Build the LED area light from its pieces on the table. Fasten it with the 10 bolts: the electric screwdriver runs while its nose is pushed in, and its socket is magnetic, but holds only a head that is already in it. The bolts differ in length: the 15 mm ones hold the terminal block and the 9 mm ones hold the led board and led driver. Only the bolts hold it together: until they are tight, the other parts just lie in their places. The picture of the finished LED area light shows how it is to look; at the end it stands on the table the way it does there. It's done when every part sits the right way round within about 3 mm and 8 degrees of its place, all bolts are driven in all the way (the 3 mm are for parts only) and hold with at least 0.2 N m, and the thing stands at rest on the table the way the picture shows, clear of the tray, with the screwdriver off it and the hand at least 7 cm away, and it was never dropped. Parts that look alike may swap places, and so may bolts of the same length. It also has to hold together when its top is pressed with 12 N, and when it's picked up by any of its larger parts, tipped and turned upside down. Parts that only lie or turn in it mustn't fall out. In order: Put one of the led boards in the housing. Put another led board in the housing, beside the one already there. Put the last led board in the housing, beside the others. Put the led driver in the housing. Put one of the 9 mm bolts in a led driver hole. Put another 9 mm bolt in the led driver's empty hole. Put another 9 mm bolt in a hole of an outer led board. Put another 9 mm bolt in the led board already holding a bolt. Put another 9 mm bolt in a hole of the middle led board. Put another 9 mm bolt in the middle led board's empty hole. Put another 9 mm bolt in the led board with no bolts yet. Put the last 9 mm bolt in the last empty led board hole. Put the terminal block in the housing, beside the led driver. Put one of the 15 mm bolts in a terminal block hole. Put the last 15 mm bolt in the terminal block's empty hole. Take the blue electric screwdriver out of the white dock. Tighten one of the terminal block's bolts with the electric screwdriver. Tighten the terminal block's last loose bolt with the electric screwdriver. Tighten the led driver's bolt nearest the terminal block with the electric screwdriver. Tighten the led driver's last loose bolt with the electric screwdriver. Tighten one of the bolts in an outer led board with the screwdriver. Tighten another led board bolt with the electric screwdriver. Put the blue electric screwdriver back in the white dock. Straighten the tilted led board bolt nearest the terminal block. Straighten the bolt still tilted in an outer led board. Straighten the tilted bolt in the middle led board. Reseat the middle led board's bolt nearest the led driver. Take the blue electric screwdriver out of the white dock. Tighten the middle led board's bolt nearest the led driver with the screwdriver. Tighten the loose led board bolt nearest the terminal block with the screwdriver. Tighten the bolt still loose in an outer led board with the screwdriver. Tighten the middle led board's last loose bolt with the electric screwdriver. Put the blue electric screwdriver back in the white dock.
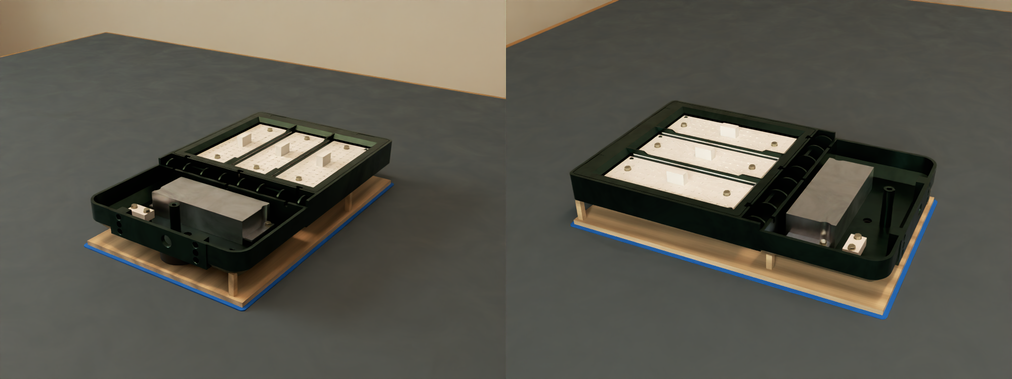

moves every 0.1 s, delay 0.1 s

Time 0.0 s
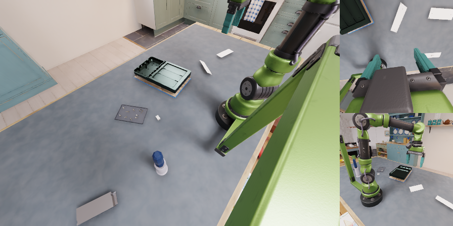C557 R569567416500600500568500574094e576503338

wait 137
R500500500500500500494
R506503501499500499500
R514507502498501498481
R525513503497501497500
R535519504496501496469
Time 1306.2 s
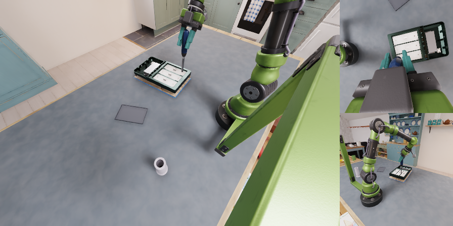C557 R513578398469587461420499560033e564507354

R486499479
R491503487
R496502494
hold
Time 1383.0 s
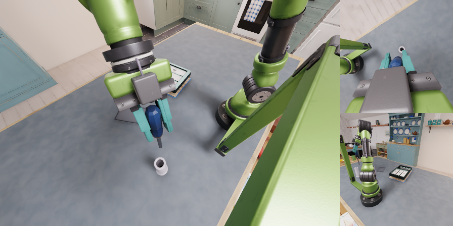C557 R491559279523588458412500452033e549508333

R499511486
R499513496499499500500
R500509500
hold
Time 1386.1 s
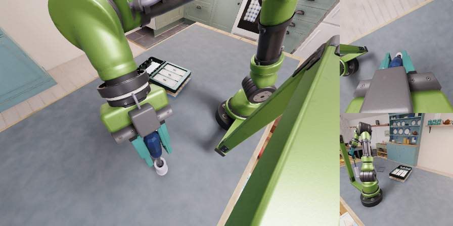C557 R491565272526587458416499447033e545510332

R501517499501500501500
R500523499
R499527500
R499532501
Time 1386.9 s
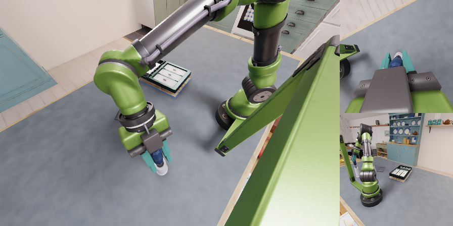C557 R491586271525587458416499446033e540512332

R500516500
R500510501e498501497
R500507501
R501505501
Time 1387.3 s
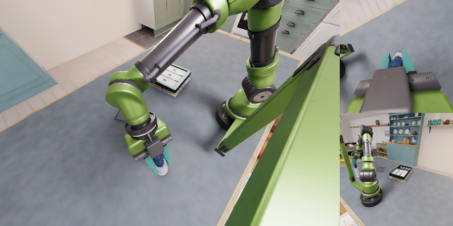C557 R491594271525587458416499446033e538513332

R501503501
R500501501
hold
hold
hold
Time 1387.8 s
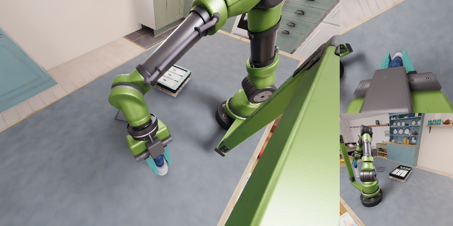C557 R491595271525587458416498447033e538513331

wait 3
R499500500500500499514
R498497501500500499507
R497492503501500500518
R495484507
R493477510500500500507
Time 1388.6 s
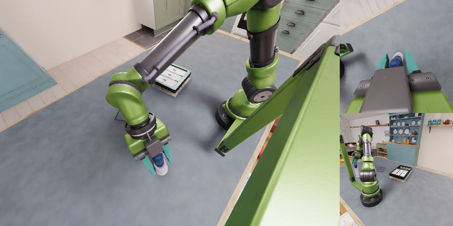C557 R490594272525587458416499446047e538513332

R492472512
R494471512500500500506
R494472511
R494472510
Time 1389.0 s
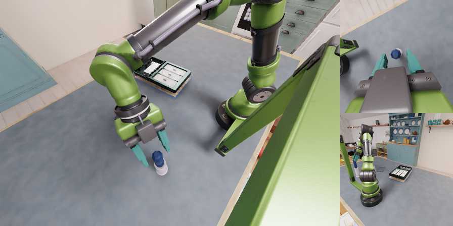C557 R487581278525587458415499447055e541511334

R495477508
R496485506
R498492503
R499497501500500500504
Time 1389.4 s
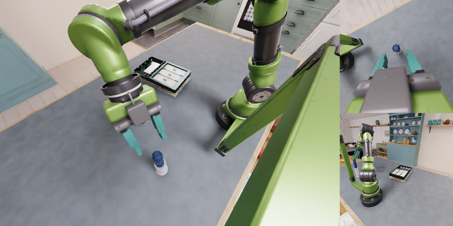C557 R485573281525587458415499447055e542511334

R500500500
hold
hold
hold
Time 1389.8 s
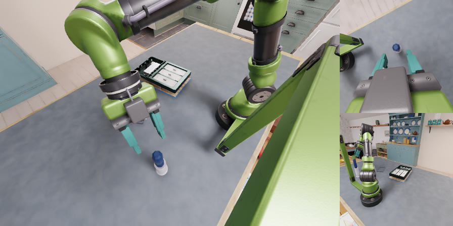C557 R485572281525587458415499447058e542511334

R500500500500500500497
hold
hold
hold
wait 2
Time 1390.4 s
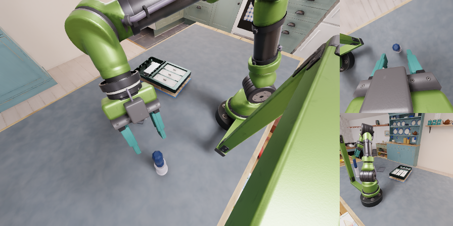C557 R485572281525587458415499447056e542511334

hold
hold
hold
hold
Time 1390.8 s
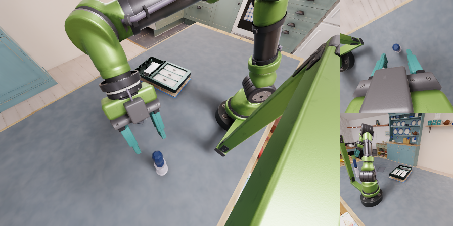C557 R485572281525587458415499447056e542511334

hold
hold
hold
hold
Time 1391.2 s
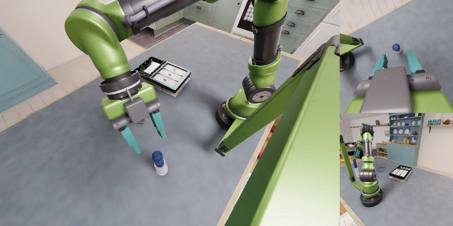C557 R485572281525587458415499447056e542511334

done
